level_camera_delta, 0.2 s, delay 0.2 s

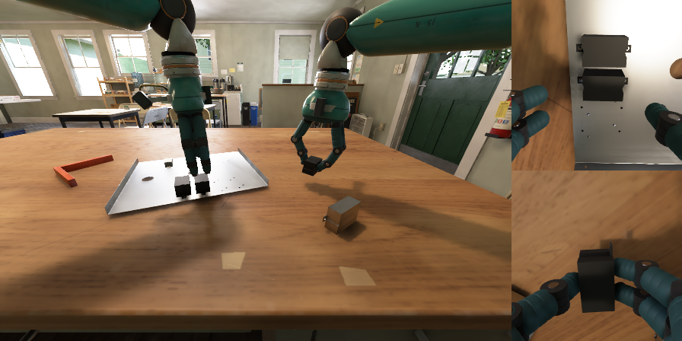R 130 149 386, -8 100 1, 81 7 -58, 21, tips 0 -19 145, 12 19 146, -12 19 146. L -116 130 352, 5 100 1, -30 1 95, 80, tips 0 49 145, 12 -48 146, -12 -48 146. Base. Head 0 24. Camera 211, 0 41 91, 100 0 0

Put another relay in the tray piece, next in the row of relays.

R441480450509467539485t500513495i500489496m500488496 L519446458506520452509t500504500i500496500m500496500 B500500500 E500500
